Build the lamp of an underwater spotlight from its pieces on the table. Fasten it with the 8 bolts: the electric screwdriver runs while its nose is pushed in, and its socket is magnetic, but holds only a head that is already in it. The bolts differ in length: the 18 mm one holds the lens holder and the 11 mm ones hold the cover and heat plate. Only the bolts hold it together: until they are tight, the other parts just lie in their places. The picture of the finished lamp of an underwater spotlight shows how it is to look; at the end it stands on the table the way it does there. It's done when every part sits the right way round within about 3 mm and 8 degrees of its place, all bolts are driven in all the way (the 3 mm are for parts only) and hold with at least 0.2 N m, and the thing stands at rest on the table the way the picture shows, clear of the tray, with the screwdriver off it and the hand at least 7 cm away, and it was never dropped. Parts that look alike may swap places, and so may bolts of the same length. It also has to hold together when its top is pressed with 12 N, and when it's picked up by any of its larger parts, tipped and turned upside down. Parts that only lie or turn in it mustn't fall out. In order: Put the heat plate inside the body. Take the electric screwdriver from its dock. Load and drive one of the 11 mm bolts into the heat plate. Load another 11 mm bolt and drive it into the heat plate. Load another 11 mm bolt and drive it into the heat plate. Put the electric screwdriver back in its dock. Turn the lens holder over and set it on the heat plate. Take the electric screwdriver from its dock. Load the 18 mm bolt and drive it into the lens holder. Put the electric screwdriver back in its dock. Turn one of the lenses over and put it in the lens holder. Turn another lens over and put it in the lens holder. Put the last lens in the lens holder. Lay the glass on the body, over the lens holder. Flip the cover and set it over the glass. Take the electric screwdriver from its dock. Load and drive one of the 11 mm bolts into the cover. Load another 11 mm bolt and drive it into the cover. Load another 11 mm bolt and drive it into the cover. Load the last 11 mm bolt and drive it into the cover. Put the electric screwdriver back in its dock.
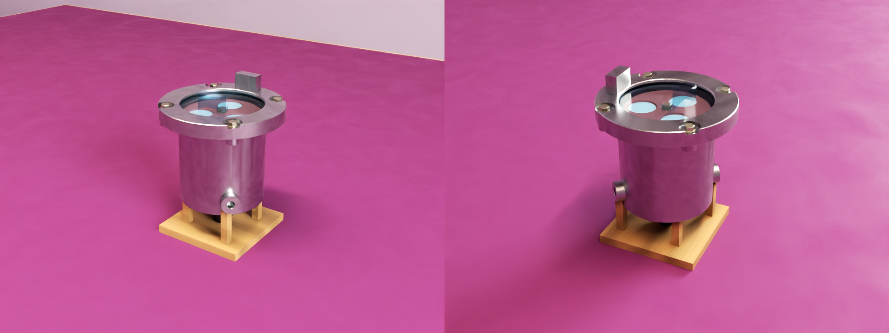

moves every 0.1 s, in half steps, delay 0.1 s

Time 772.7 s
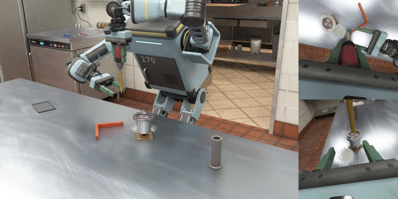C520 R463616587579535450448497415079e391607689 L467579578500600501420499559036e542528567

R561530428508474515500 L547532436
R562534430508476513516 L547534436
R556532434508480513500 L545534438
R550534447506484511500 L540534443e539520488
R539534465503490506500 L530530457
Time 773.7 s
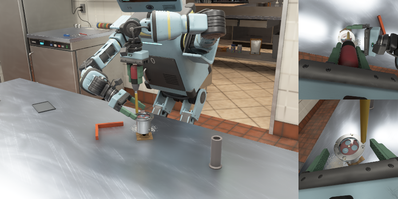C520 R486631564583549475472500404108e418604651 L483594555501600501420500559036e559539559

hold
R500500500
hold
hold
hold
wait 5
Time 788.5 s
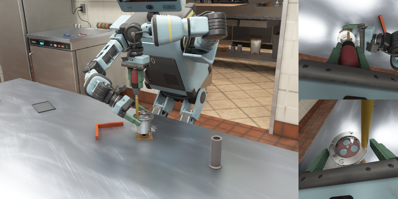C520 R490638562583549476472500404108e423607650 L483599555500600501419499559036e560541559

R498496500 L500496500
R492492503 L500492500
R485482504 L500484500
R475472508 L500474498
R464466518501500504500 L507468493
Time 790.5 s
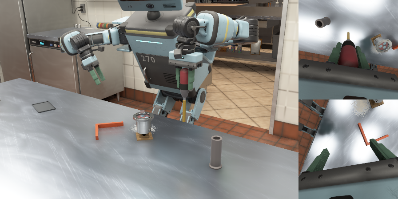C520 R435611618540591487498487401108e381576692 L531591519499600501420499559036e592548563

R428472584504486528500 L569496447
R428474584504486528500 L571496448
R430472582506488527500e493470570 L567500451e509502505
R430472580506488525500 L560504456
R431470576508486525500 L549506464
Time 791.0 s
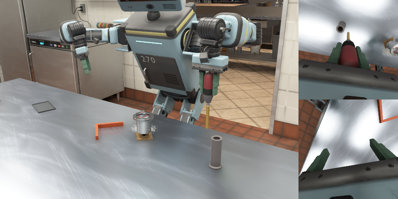C520 R416603641517598494512492401108e378568712 L550591504500600501420499559036e596550564

R436470571508488523500 L534510474
R449476559507490519500 L520514485
R464484540504492514500 L507512495
R479492522503496508500 L502506498
R491496507 L500502500
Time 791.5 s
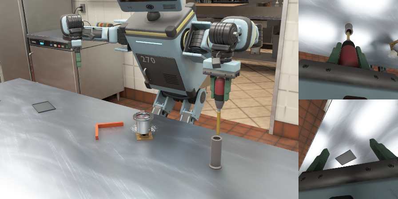C520 R402597656501600500522499402108e379565726 L557594500500600500420500560036e597552564

hold
hold
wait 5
L498502500
L496508501
L496526501
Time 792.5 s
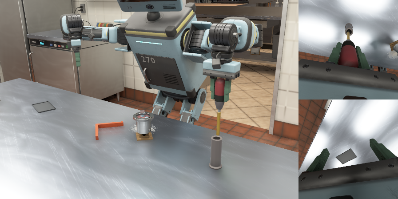C520 R402597657500600500522500402108e379565727 L557595499500600500420500559036e597552564

L498544500
L498558500
L500566500e506516499
L500568502
L500564502
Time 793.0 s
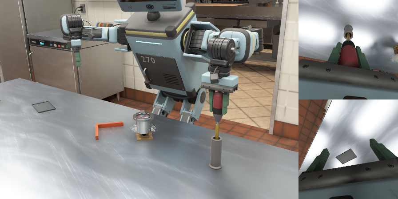C520 R402597657500600500522500402108e379565727 L556608499500600500420500559036e598557563

L500552500
L500536498
L500526500
L500522502
L500516502
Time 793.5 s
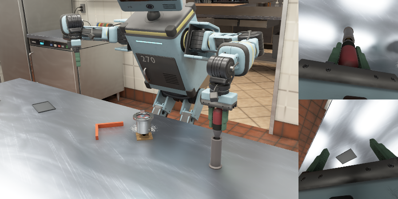C520 R402597657500600500522500402108e379565727 L556622499500600500420500559036e599561563

L500510500
hold
hold
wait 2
L500500502500500500518
hold
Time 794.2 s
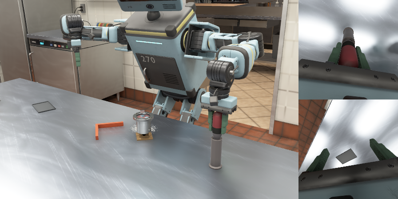C520 R402597657500600500522500402108e379565727 L556624499500600500420500559036e599562563

hold
hold
hold
L500490500
L500476500
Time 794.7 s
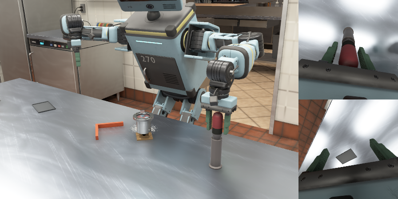C520 R402597657500600500522500402108e379565727 L556624500500600500420500559054e599562563

L500454500e498480502
L500434500
L498420500
L498422500
L500436500
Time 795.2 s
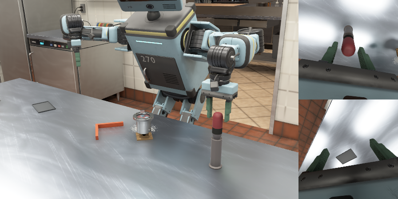C520 R402597657500600500522500402108e379565727 L556610500500600500420500559054e599557564

L502456500
L502476500
L500492500
hold
hold
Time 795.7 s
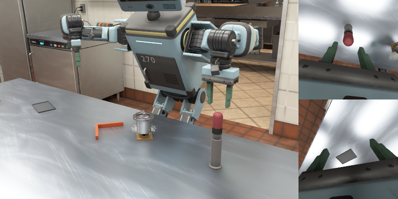C520 R402597657500600500522500402108e379565727 L556600500500600500420500559054e598554564

hold
hold
hold
hold
hold
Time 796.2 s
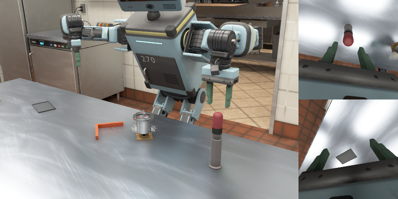C520 R402597657500600500522500402108e379565727 L556600500500600500420500559054e598554564

hold
hold
hold
hold
hold
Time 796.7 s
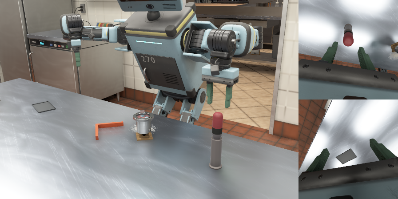C520 R402597657500600500522500402108e379565727 L556600500500600500420500559054e598554564

done
